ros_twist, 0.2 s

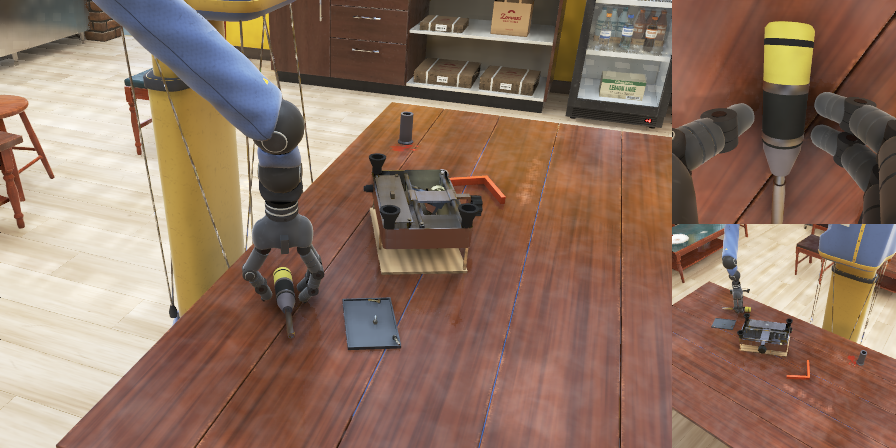R 420 -614 30, -3 7 -100, 87 49 1, 50, tips 0 -37 176, 15 35 178, -15 35 178. Base. Camera 874 -1565 757, -30 82 -48, 94 35 1

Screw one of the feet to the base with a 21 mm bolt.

twist: {linear: {x: -0.005, y: -0.007, z: -0.014}, angular: {x: -0.31, y: -0.16, z: -0.04}}
gripper: {position: 0.042}
thumb: {thumb_x: 0.000, thumb_y: 0.025, thumb_z: -0.005}
index: {index_x: 0.000, index_y: -0.016, index_z: -0.005}
middle: {middle_x: 0.000, middle_y: -0.017, middle_z: -0.001}
cmd_vel: {linear: {x: 0.000, y: 0.000}, angular: {z: 0.00}}
